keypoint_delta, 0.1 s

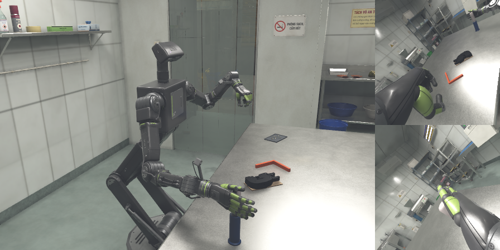R 205 552 981, 99 0 14, 14 0 -99, 29, tips 55 104 74, 26 143 97, 4 153 102, -17 145 97, -40 123 85. L 327 465 1817, 10 98 -19, -47 21 86, 11, tips 18 -28 106, 18 -66 108, 6 -43 74, -10 -40 66, -22 -39 59. Base. Camera 749, -1 30 95, 100 2 0

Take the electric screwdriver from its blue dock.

R500501500501499496500500505t499500500m500500500l500500500 L500500500503499495498501503t500499500i500500500m500500500r500500500l500500500 B500500500
